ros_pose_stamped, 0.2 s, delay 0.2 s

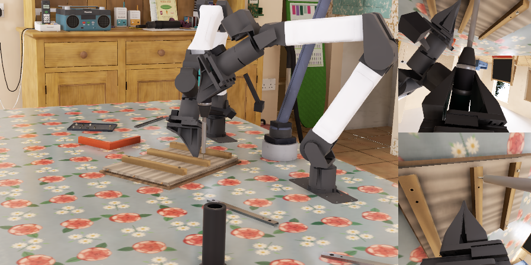R 258 2 32, 30 30 -90, 72 55 42, 0. L 265 60 191, 53 -64 -55, 76 65 -2, 34. Camera 938 1542 473, -40 -89 -22, -92 40 2
right_pose: {position: {x: 0.2580, y: 0.0017, z: 0.0324}, orientation: {x: 0.427, y: 0.877, z: 0.206, w: 0.073}}
right_gripper: {position: 0.0000}
left_pose: {position: {x: 0.2651, y: 0.0596, z: 0.1915}, orientation: {x: 0.366, y: 0.800, z: -0.206, w: 0.428}}
left_gripper: {position: 0.0344}

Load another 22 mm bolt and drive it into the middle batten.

right_pose: {position: {x: 0.2579, y: 0.0016, z: 0.0321}, orientation: {x: 0.427, y: 0.877, z: 0.205, w: 0.073}}
left_pose: {position: {x: 0.2651, y: 0.0597, z: 0.1879}, orientation: {x: 0.365, y: 0.801, z: -0.206, w: 0.428}}
left_gripper: {position: 0.0244}
